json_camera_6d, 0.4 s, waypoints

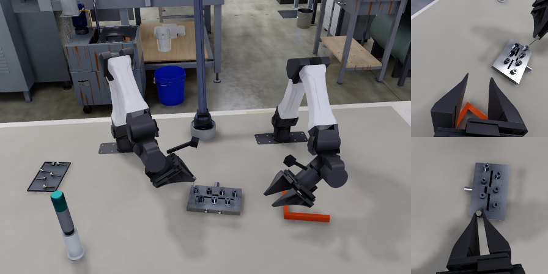R -44 125 1148, 53 66 54, 17 54 -83, 14. L 188 174 1059, -70 69 16, -34 -53 78, 45. Camera 847, -1 -81 -58
{"right": {"position": [-0.044, 0.125, 1.148], "rotation": [0.829, -0.531, -0.173, 0.171, 0.537, -0.826], "gripper": 0.014}, "left": {"position": [0.188, 0.174, 1.059], "rotation": [-0.622, -0.490, -0.610, -0.342, -0.531, 0.775], "gripper": 0.045}}

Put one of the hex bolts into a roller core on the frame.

{"right": {"position": [-0.040, 0.128, 1.150], "rotation": [0.830, -0.530, -0.175, 0.171, 0.539, -0.825], "gripper": 0.011}, "left": {"position": [0.188, 0.174, 1.059], "rotation": [-0.623, -0.490, -0.610, -0.342, -0.531, 0.775], "gripper": 0.045}}
